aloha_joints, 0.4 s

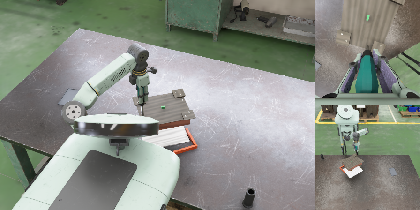R joints -77 116 68 96 61 106 8, 647 164 320, 2 -1 -100, -60 -80 0, 27. Torso joints 617. Base. Camera -468 -399 1448, 67 29 -69, 39 -92 -1
[-1.341, 2.027, 1.189, 1.677, 1.059, 1.844, 0.140, 0.22, 0.617, 0.000, 0.000, 0.000]

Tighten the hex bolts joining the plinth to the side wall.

[-1.329, 2.001, 1.171, 1.678, 1.080, 1.868, 0.037, 0.00, 0.617, 0.000, 0.000, 0.000]
